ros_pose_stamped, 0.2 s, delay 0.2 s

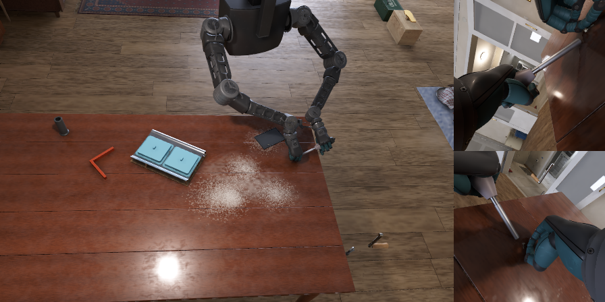R 597 27 -5, 0 0 -100, 100 7 0, 0, tips 17 41 106, 20 50 107, 6 45 63, -10 43 55. L 641 202 24, 61 29 -74, -78 40 -48, 0, tips 36 -62 103, 20 -35 72, 5 -33 71, -9 -30 65. Base. Camera 1377 -787 1419, -53 28 -80, 37 93 8
right_pose: {position: {x: 0.5967, y: 0.0272, z: -0.0045}, orientation: {x: -0.680, y: -0.733, z: 0.000, w: 0.000}}
right_gripper: {position: 0.0000}
right_thumb: {thumb_x: 0.0174, thumb_y: 0.0407, thumb_z: 0.1059}
right_index: {index_x: 0.0196, index_y: 0.0499, index_z: 0.1071}
right_middle: {middle_x: 0.0062, middle_y: 0.0454, middle_z: 0.0627}
right_ring: {ring_x: -0.0102, ring_y: 0.0429, ring_z: 0.0554}
left_pose: {position: {x: 0.6407, y: 0.2016, z: 0.0244}, orientation: {x: -0.546, y: 0.756, z: -0.064, w: 0.355}}
left_gripper: {position: 0.0000}
left_thumb: {thumb_x: 0.0359, thumb_y: -0.0618, thumb_z: 0.1034}
left_index: {index_x: 0.0197, index_y: -0.0345, index_z: 0.0718}
left_middle: {middle_x: 0.0052, middle_y: -0.0334, middle_z: 0.0707}
left_ring: {ring_x: -0.0090, ring_y: -0.0303, ring_z: 0.0654}
base: {forward: 0.0000, left: 0.0000, turn_left: 0.000}

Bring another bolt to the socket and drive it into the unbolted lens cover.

right_pose: {position: {x: 0.5969, y: 0.0222, z: 0.0005}, orientation: {x: -0.681, y: -0.732, z: 0.001, w: 0.000}}
right_thumb: {thumb_x: 0.0209, thumb_y: 0.0611, thumb_z: 0.0912}
right_index: {index_x: 0.0237, index_y: 0.0320, index_z: 0.0929}
right_middle: {middle_x: 0.0062, middle_y: 0.0448, middle_z: 0.0630}
right_ring: {ring_x: -0.0102, ring_y: 0.0429, ring_z: 0.0553}
left_pose: {position: {x: 0.6359, y: 0.2074, z: 0.0293}, orientation: {x: -0.558, y: 0.748, z: -0.054, w: 0.356}}
left_thumb: {thumb_x: 0.0345, thumb_y: -0.0640, thumb_z: 0.1022}
left_index: {index_x: 0.0214, index_y: -0.0436, index_z: 0.0568}
left_middle: {middle_x: 0.0049, middle_y: -0.0445, middle_z: 0.0597}
left_ring: {ring_x: -0.0100, ring_y: -0.0404, ring_z: 0.0516}
